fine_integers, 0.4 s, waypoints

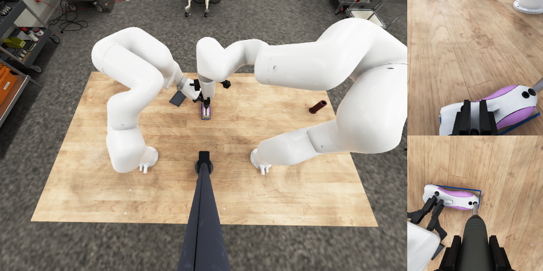R 322 -7 211, 1 0 -100, -99 -16 -1, 32. L 420 8 67, -28 -78 -56, -94 34 0, 10. Camera -104 1 782, 36 0 -93, 1 -100 0
32228,-739,21137,-23894,20296,-164,3183,42027,790,6652,12915,-18440,6868,1002

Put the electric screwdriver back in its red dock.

32230,-786,21532,-23893,20297,-166,1996,41786,644,6547,12900,-18452,6854,1000
